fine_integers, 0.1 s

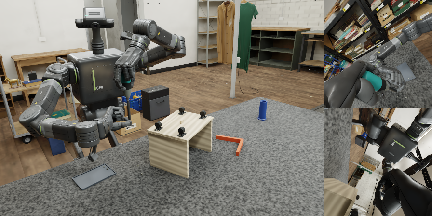R 504 -81 213, 9 98 -16, -99 11 8, 0, tips 18 39 107, 19 51 108, 6 45 63, -10 43 56, -22 42 51. L 506 -87 355, 0 0 -100, -28 96 -1, 29, tips 16 -23 124, 24 -68 126, 6 -68 125, -10 -43 56, -22 -41 51. Base. Camera 1324 -484 600, -78 52 -35, 57 82 -4
50370,-8098,21283,-12036,14350,11221,0,1752,3948,10663,1941,5121,10849,634,4538,6252,-969,4278,5629,-2162,4182,5098,50585,-8741,35487,-4446,31062,-87,2917,1561,-2345,12410,2366,-6770,12550,638,-6755,12545,-1045,-4253,5601,-2164,-4144,5075,0,0,0

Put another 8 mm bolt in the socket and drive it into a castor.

50503,-8128,21432,-12032,14339,11218,0,1862,5424,9775,2233,3624,9552,629,4491,6286,-979,4297,5614,-2124,4166,5141,50692,-8773,35675,-4441,31061,-98,1445,1875,-5049,11603,2156,-5251,12058,659,-5535,12036,-1066,-4279,5569,-2095,-4078,5133,3,15,-1
